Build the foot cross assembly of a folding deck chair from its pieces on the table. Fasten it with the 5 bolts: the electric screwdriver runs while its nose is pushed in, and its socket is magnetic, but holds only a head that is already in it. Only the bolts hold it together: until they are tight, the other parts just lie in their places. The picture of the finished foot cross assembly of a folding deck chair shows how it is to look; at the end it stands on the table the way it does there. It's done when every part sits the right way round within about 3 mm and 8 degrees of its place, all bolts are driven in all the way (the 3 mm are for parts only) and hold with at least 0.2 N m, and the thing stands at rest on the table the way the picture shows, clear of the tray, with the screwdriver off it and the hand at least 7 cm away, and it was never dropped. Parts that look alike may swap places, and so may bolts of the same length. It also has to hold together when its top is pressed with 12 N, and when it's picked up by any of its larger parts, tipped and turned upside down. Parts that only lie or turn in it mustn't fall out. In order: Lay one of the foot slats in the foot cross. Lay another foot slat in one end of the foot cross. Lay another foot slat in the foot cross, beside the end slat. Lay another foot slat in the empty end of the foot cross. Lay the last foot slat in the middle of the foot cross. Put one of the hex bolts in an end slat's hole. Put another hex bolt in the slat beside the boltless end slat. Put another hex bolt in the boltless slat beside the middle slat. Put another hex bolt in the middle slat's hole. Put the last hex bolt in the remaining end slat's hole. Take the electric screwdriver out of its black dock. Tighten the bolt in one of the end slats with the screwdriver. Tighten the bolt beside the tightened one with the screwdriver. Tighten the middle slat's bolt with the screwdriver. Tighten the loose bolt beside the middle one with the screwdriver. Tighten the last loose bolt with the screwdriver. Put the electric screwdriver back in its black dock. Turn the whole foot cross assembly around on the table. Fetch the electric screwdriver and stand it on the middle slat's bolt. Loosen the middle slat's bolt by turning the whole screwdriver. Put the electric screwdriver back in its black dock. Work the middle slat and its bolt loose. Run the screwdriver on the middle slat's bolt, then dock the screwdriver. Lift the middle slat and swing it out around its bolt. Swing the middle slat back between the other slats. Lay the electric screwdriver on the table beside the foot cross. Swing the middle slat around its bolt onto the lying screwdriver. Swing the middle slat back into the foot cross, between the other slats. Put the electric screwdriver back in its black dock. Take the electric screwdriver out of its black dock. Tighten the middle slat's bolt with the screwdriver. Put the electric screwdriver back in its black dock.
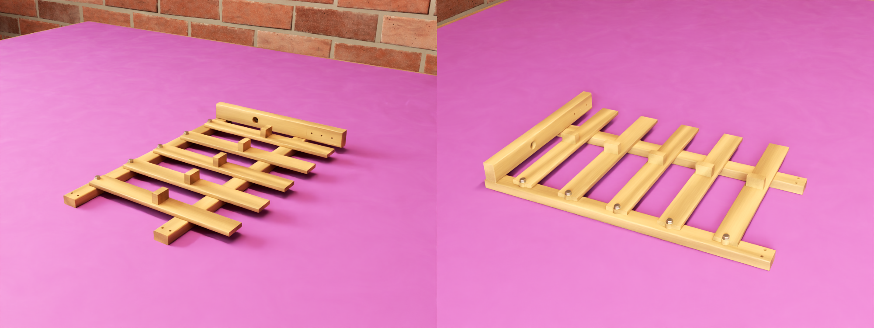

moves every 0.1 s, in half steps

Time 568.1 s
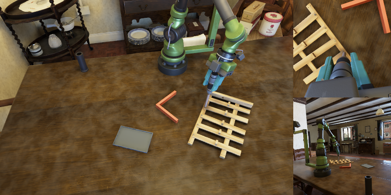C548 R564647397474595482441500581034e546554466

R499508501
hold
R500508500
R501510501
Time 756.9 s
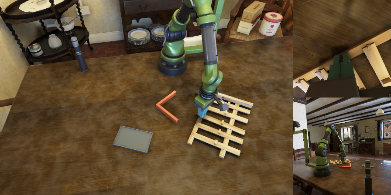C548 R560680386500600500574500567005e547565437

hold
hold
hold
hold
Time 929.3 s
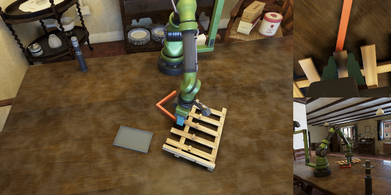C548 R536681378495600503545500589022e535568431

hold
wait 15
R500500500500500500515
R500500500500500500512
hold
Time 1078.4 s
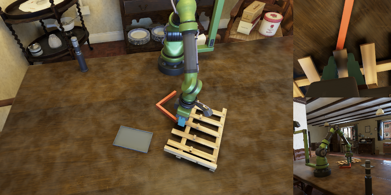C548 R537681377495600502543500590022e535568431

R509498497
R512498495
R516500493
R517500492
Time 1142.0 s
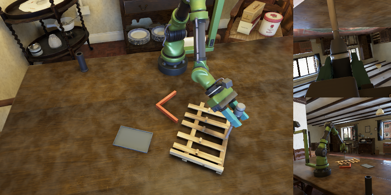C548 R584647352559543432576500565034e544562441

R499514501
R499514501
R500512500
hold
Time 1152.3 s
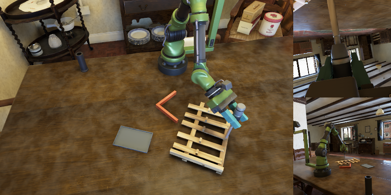C548 R584649352559543432576500565034e545563439

R499514501
R499514501
R500498500500500500500
hold
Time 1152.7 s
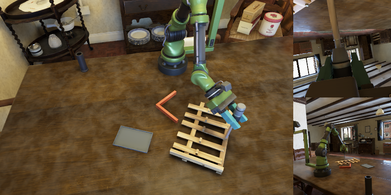C548 R584650352559543432576500565034e545564439

hold
hold
hold
R500496500
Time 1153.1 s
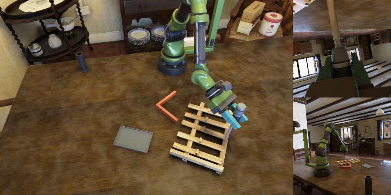C548 R584650352559543432576500565034e545563439

hold
hold
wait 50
R500500500
R500502500
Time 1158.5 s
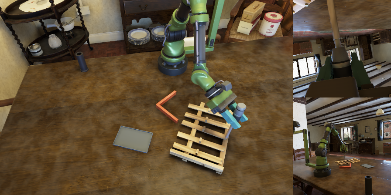C548 R584650352559543432576500565034e545563439

R500504500
R500506500
R499508501501500501500
R499510501
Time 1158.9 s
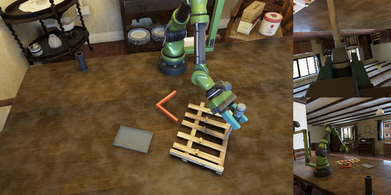C548 R584650352559543432576500565034e545564439

R499512501
R500514503
R500514503
R500514503
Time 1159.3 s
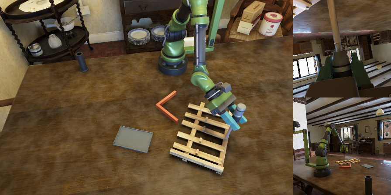C548 R584652352559543432576500565034e546564438

R500512503
R499512501
R499514501
R499514501
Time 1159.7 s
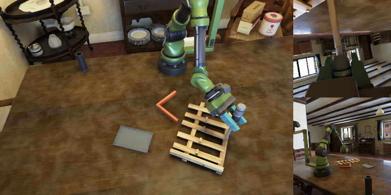C548 R584653352559543432576500565034e546565437

R497514503
R499514501
R499514501
R500512503
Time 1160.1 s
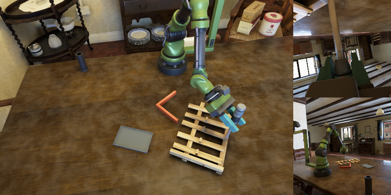C548 R584655352559543432576500565034e546566435

R499512501
R500498500500500500500
hold
hold
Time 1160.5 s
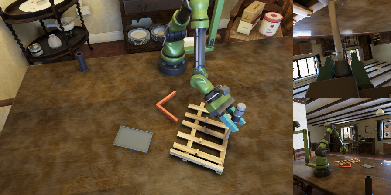C548 R584655352559543432576500565034e546566435

hold
hold
hold
hold
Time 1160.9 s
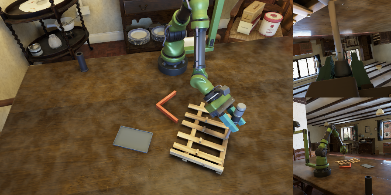C548 R584655352559543432576500565034e546566435

hold
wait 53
R500502500
R500506500
R500506500
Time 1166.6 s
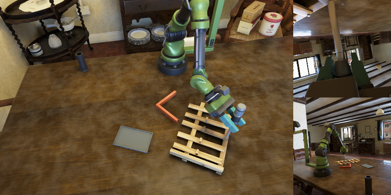C548 R584655352559543432576500565034e546566435

R499508501501500501500
R499512501
R499516501
R499514501
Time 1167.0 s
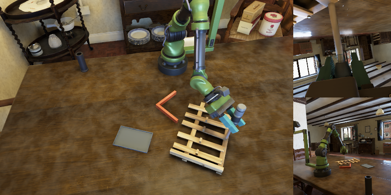C548 R584656352559543432576500565034e547567434

R499514501
hold
R499512501
R500500500500500500500
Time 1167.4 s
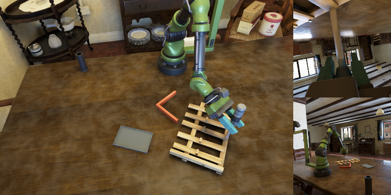C548 R584658352559544432576500565033e547568433

R500494500500500500497
R500496500500500500496
R500500500500500500509
hold
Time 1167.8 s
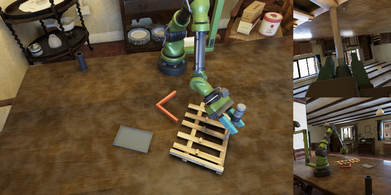C548 R584658352559543432576500565034e547567433

hold
hold
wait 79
R500504500
R500508500
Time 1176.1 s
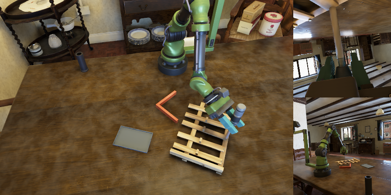C548 R584658352559543432576500565034e547567433

R501510501
R501508501501500499497
R500508500
R500496500499500501500
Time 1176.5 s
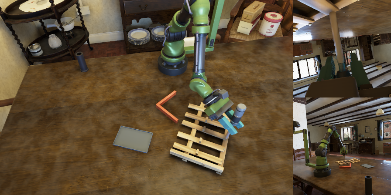C548 R584659352559543432576499565031e547568432

R500494500
hold
hold
R499498499500500500496
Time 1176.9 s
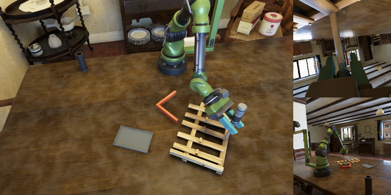C548 R584659352559544432576500565031e547568432

R500496500500500500509
R500498500
R500498500
hold
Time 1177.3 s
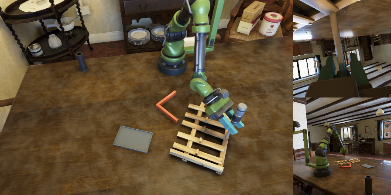C548 R584659352559544432576500565031e547568433

hold
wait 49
R500500500
R500504500
R500506503
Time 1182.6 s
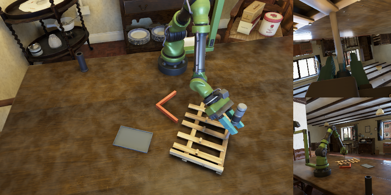C548 R584659352559544432576500565031e547568432

R500506503
R500508503501500499500
R500512500
R500512500500500500497
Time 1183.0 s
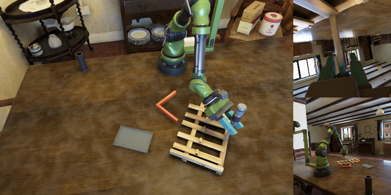C548 R584661352559544432576499565030e548569431

R500510500
R500498500
R500492500500500500509
R500496500
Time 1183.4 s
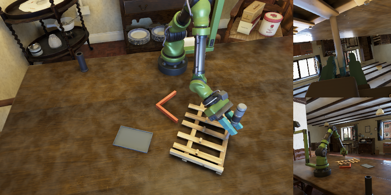C548 R584661352559544432576500565027e548569431

R500500500500500500497
hold
hold
hold
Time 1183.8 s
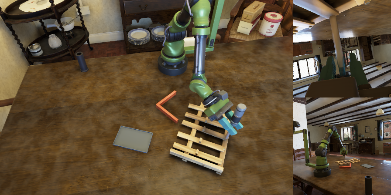C548 R584661352559544432576500565029e548569431

R500500500500500500509
R500500500500500500497
hold
hold
R500500500500500500496
R500500500500500500509
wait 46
R500504500
R500506500
R499510501
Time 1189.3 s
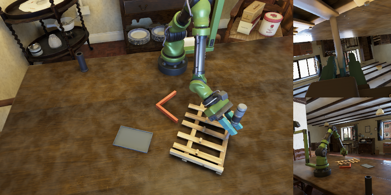C548 R584662352559544432576500565026e548570431

R500510500500500500497
R500508500
R500496500
R500494500500500500509
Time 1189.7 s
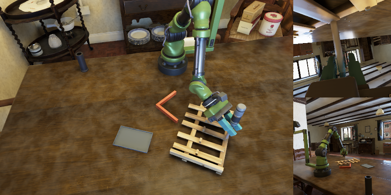C548 R584663352559544432576500565023e548570430

R500496500500500500497
hold
hold
R500498500500500500509
R500500500500500500509
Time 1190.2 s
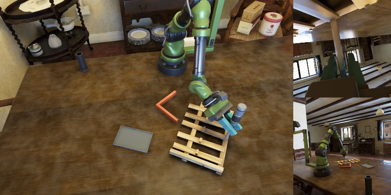C548 R584662352559544432576500565024e548570430

R500500500500500500497
hold
R500500500500500500509
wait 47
R500502500
R500506500
R501510501
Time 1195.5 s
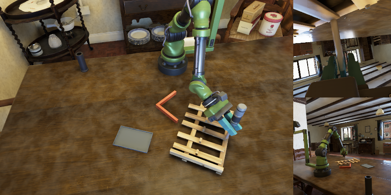C548 R584663352559544432576500565023e548570430

R501510501500500500497
R500508500
R500498500
R500494500500500500509
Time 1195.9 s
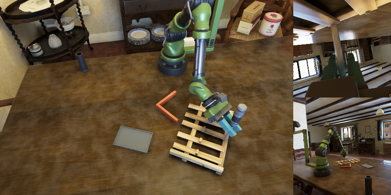C548 R584664352559544432576500565023e548571429

hold
R500500500500500500497
hold
hold
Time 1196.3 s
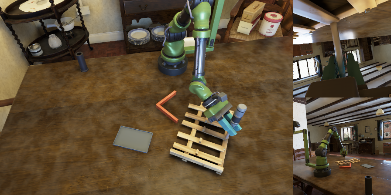C548 R584664352559544432576500565021e548571429

hold
R500500500500500500497
hold
hold
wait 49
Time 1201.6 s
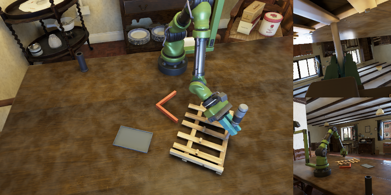C548 R584664352559544432576500565015e548571429

R500504500
R499506499
R500510500
R500510500
